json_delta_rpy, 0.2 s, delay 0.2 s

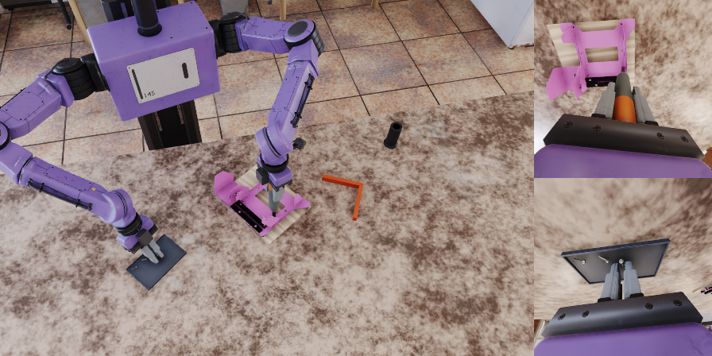R 543 -207 781, 38 22 -90, -50 87 0, 11. L 579 149 942, 1 0 -100, 99 11 2, 30. Base. Camera 1162 -136 1932, -52 24 -82, 41 91 0

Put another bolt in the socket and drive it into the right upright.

{"right": {"position": {"x": -0.3, "y": 0.2, "z": -0.7}, "grip": 0.04}, "left": {"grip": 0.00}}
